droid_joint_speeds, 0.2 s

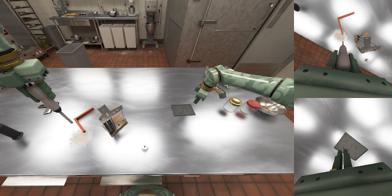R joints 93 46 -101 75 -111 81 133, 585 -317 104, 8 7 -99, -80 60 -2, 6. L joints 128 73 -100 116 -121 128 17, 404 362 328, 0 0 -100, 33 -94 0, 34. Torso joints 298. Base. Head 0 46. Camera 163 0 574, 69 0 -72, 0 -100 0

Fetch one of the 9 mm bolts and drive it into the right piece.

[-0.18, -0.23, 0.00, -0.27, -0.07, 0.02, 0.62, 0.92, 0.00, 0.00, 0.00, 0.00, 0.00, 0.00, 0.00, 0.78, 0.000, 0.000, 0.000, 0.00, 0.00, 0.00]
